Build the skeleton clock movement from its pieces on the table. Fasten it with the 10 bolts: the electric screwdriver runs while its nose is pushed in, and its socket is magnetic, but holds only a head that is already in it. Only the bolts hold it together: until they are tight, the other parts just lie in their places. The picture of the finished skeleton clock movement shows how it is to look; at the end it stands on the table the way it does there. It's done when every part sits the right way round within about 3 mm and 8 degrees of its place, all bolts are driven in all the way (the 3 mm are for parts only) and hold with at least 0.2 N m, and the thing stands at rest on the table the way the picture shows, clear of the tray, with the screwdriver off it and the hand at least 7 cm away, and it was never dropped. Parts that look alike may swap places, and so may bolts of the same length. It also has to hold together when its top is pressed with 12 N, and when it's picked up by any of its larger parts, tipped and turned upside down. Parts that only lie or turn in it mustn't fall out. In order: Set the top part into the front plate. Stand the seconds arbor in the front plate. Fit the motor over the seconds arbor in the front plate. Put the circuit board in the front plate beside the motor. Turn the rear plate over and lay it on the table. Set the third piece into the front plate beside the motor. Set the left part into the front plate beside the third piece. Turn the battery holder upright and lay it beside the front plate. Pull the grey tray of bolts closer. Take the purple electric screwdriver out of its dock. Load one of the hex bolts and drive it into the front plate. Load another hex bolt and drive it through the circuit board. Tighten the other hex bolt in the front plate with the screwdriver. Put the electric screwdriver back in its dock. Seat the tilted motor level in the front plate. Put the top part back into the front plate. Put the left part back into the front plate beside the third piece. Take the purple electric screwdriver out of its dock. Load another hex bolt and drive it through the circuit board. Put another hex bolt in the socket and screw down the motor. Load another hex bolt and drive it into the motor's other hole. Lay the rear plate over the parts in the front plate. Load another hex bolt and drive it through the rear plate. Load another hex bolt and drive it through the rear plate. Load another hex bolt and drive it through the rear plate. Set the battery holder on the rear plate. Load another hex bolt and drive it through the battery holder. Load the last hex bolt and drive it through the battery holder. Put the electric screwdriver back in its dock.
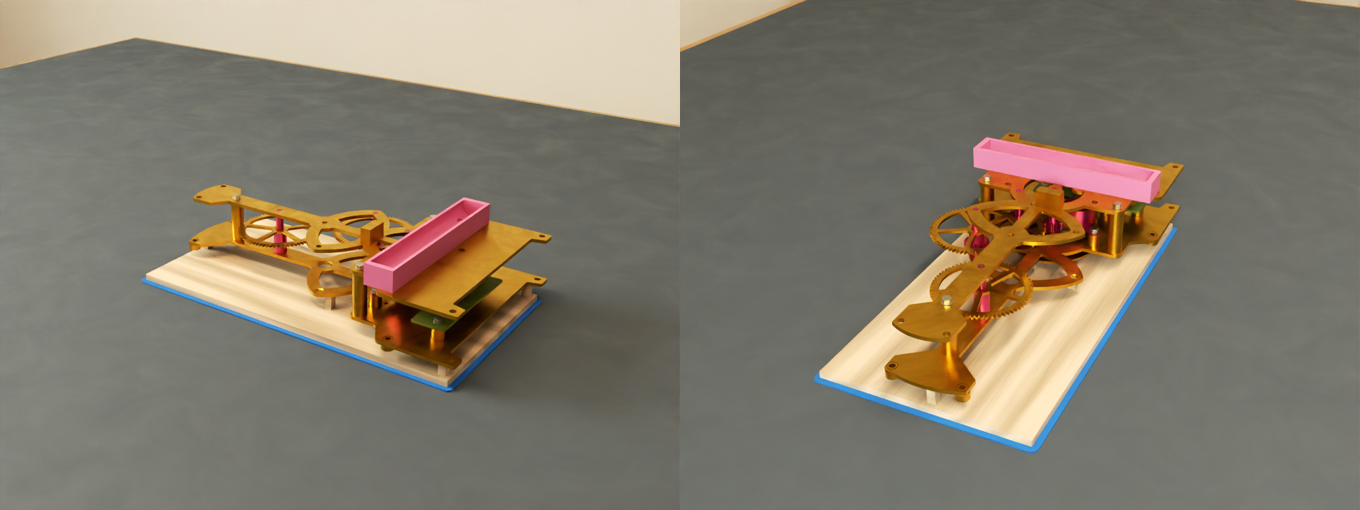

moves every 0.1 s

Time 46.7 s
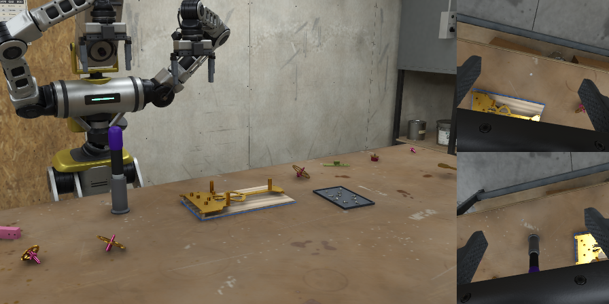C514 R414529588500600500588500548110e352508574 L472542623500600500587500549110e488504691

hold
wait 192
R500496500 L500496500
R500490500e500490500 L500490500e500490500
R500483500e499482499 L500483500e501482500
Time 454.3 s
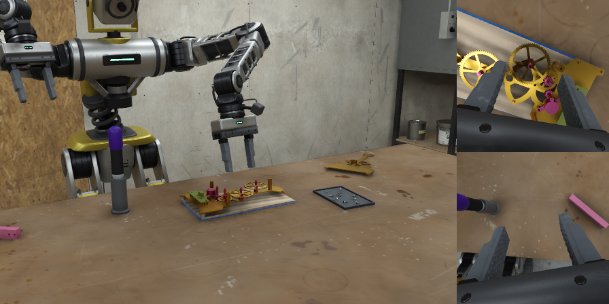C514 R392540518529591470428500430057e309508553 L508587537514597479419499442059e518508614

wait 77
B500500501
R503500500500499500500 L503500503500499500500 B500500510
R511500499500497500500 L509500509500497500500 B500500527
R523500499500495500500 L518500519500495500500 B500500545
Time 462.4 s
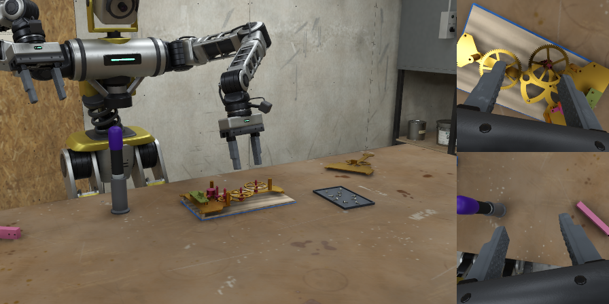C514 R402540517532591472435500424057e313507549 L515587546516597480424500435059e520508620

R529500500500494500500 L523500525500494501500 B500500556
R525500501500494500500 L519500524500494501500e509495521 B500500560
R515499502 L510500515 B500500555
R502499500 L500500502 B500500544
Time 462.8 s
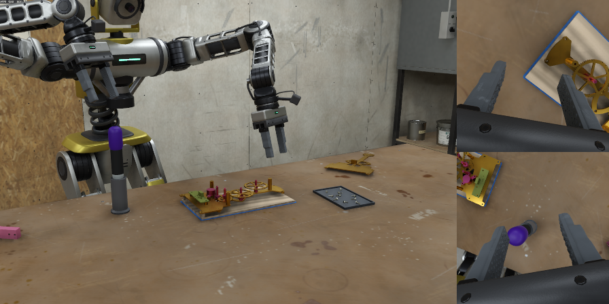C514 R432540520537591481454500411057e338502531 L535587575520597484441499419059e525507648

R488500497500503500500 L493500488501503500500 B500500527
R476500495500505500500 L487500475501505500500
R472500494500506499500 L484499470500506499500
R477500495500506499500 L486500476500506499500
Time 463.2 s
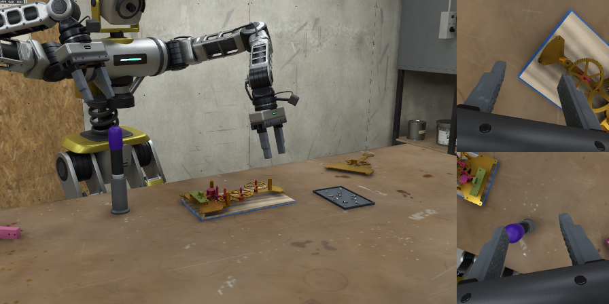C514 R427540519537591479451500413057e337507530 L533587570520597484439499421059e522508646

R487500498 L492500487
R495500500500501501500 L497500494
L499500498
hold
hold
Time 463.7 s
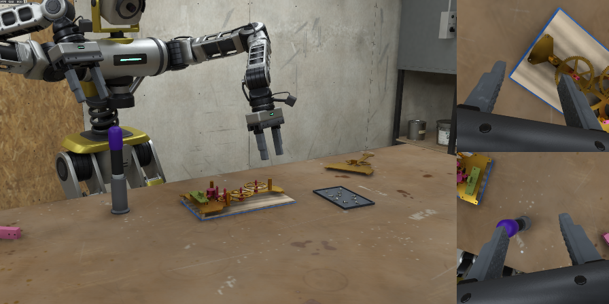C514 R424540519536591478448500414057e334509531 L530587566519597483437500423059e521508643

hold
hold
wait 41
R500500500500500500469
R493507496501498502500
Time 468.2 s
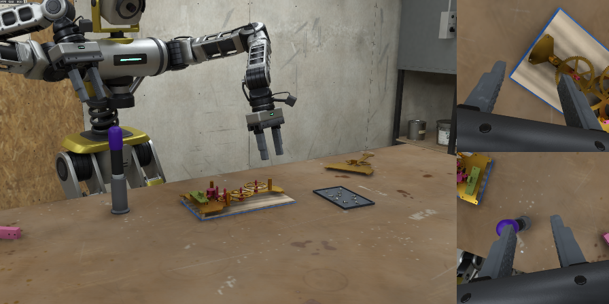C514 R423540519536591478449500414027e334509531 L531587566519597483437499423059e521508643

R483517491502496504500
R474527486502494506500
R469533483502493508500
R467535481503492509500
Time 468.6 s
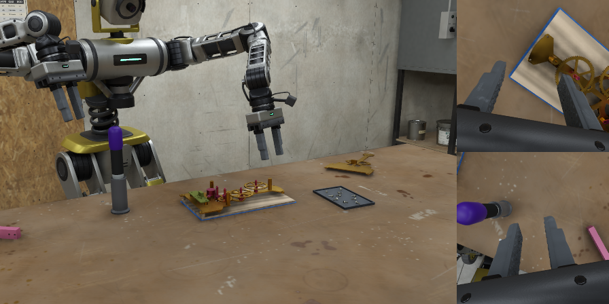C514 R412552512528595485457498410026e328516534 L531587566519597483437499423059e521508643

R466535480503492509500
R465535480503492509500
R465536481503492509500
R465536482503492508500
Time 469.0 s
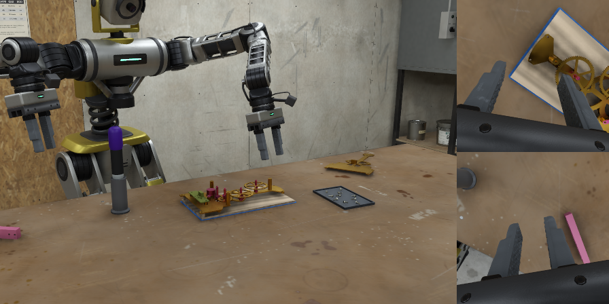C514 R397568504517598493469498405026e323523538 L531587566519597483437499423059e521508643

R465536481503492508500
R465535480502492509500
R465534480502492509500
R469531483502493508500
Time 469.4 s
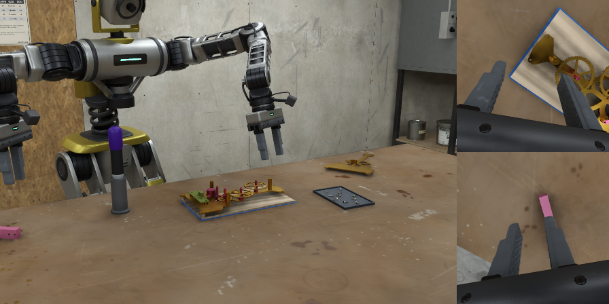C514 R381583495505600498481499402026e321525540 L531587566519597483437499423059e521508643

R475527486502494506500
R484522491501496504500
R493517495
R498511499
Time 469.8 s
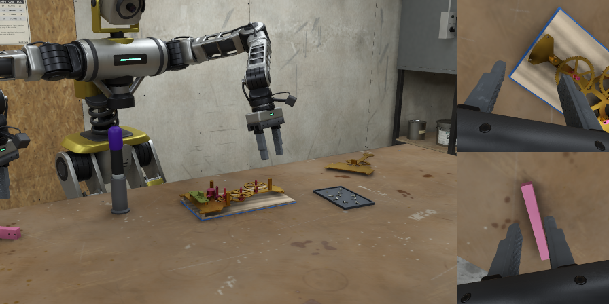C514 R376591492500600500486500401026e322525539 L531587566519597483437499423059e521508643

hold
R500500500500500500500
hold
hold
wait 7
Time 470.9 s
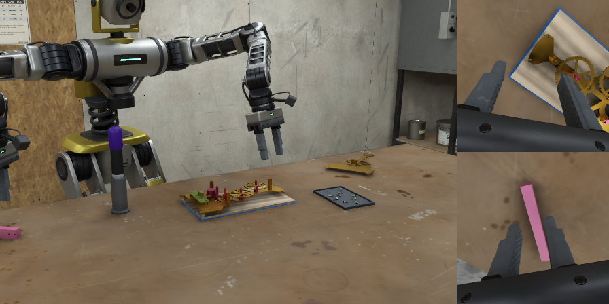C514 R375592492500600500486500401026e322525539 L531587566519597483437499423059e521508643

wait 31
R500501500
R499511500
R498523501
R498528501
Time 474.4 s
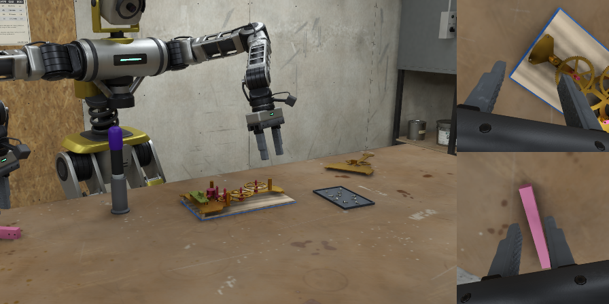C514 R375599492500600500486500401026e323525539 L531587566519597483437499423059e521508643

R498526501500499500500
R499520501
R499514501
R500508500
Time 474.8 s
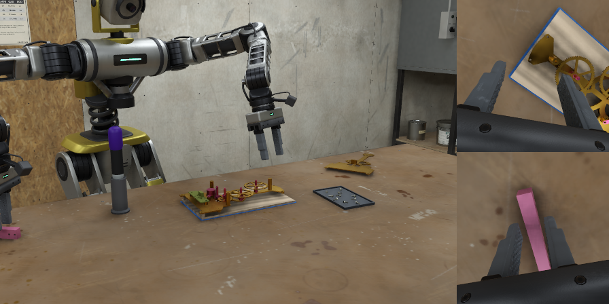C514 R375607492500600500487500401026e324525537 L531587566519597483437499423059e521508643

hold
hold
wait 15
R500501500
R500506500
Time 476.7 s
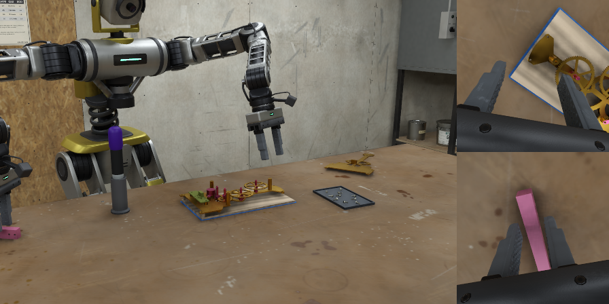C514 R375608492500600500487500401026e325525537 L531587566519597483437499423059e521508643

R500511500
R500511500
R501508500
hold
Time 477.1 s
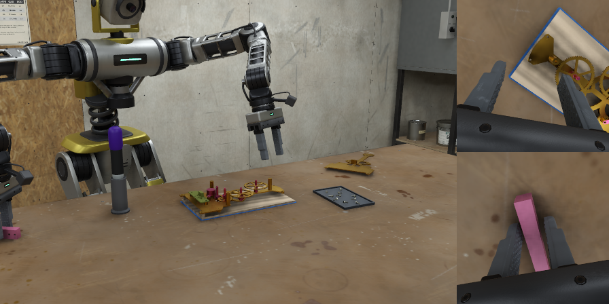C514 R375612492500600500487500401026e326525535 L531587566519597483437499423059e521508643

hold
R500500500500500500473
hold
hold
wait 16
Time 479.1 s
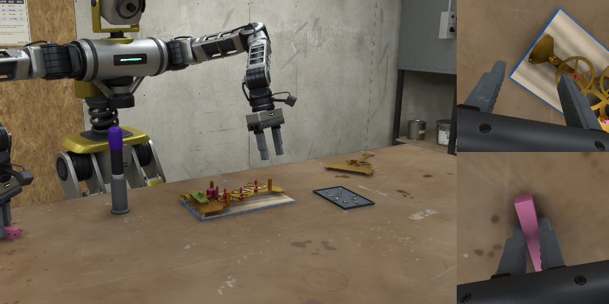C514 R375612492500600500487500401014e326525535 L531587566519597483437499423059e521508643

L500500500500500500497
R500491501500499500500 L497498500499500502500
R502476502500498500500 L491496500497501504500
R509464507501494499500 L488494500496502506500
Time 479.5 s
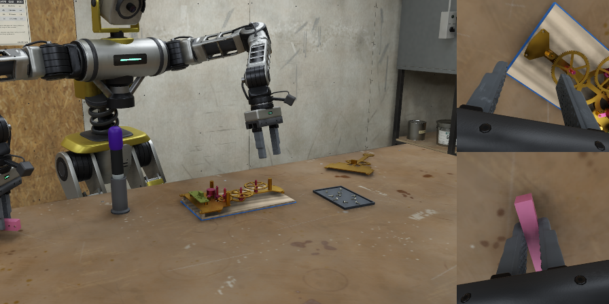C514 R376605493501600500489500401014e324525537 L528586566515597480436495424056e522508644

R517459514501487497500 L488494501496502506500
R525459519502482496500 L487493501496502507500
R529461522503479495500 L485491501495502508500
R531463523503477495500 L484491501494502509500
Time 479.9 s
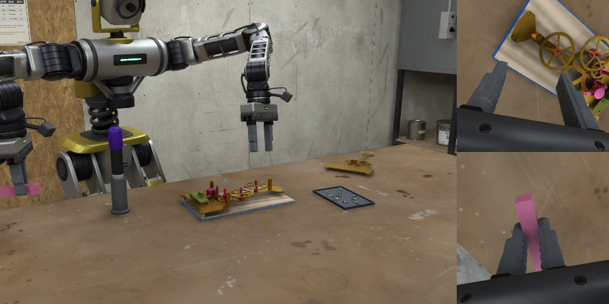C514 R387587502507600504517503402014e322525539 L522583567504596473435482426056e523508650

R531463524503477495500 L484491501494503509500
R531462524503477495500 L483491502494503509500
R531462524502477494500 L482490502494503510500
R531463523502477494500 L483490501494503510500
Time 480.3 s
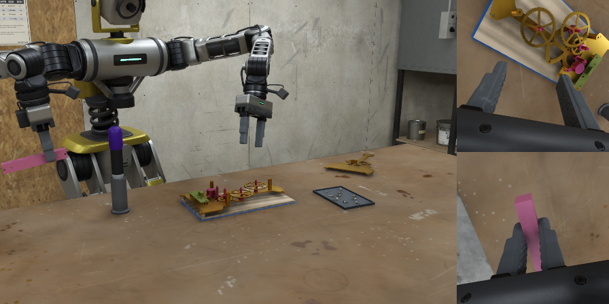C514 R400571512512599510550502414014e326522535 L514578567489593465435466431056e525510656

R530463523501477493500 L483490501494502509500
R531463522500477492500 L482490501494502509500
R531462522500478492500 L482490501494503510500
R532462522500478492500 L483490500494503510500
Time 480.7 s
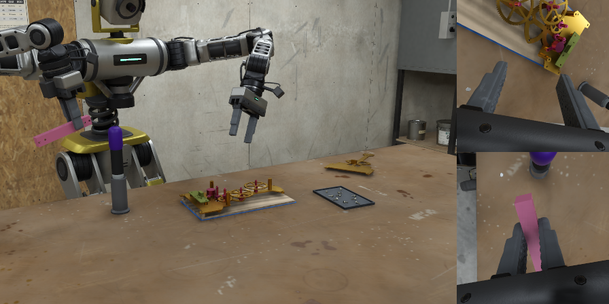C514 R413554522519597515576495436014e333517531 L507574568475587457439452438056e527513662

R531464522500478492500e521481490 L483489500494503510500
R531465523500478492500 L483489501494503509500
R532466523499477491500 L483489501493502509500
R534477525499476490500 L482490501493502509500
